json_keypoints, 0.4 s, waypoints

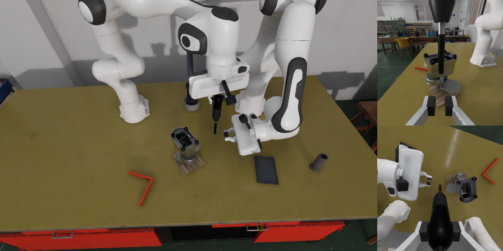R 418 90 410, 1 0 -100, 26 -97 0, 32. L 422 143 204, 1 -99 -13, -100 -1 0, 14. Camera 969 -6 884, -67 -2 -74, 2 100 -4
{"right": {"points": [417.3, 90.0, 530.0, 411.6, 115.0, 409.9, 425.3, 64.6, 410.1]}, "left": {"points": [420.7, 261.5, 219.0, 404.9, 142.4, 203.8, 438.7, 142.6, 203.9]}}

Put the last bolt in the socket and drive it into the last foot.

{"right": {"points": [404.9, -45.5, 555.2, 403.6, -36.0, 435.2, 408.9, -55.7, 435.3]}, "left": {"points": [421.2, 357.1, 301.3, 382.9, 236.9, 298.8, 461.2, 237.4, 299.0]}}
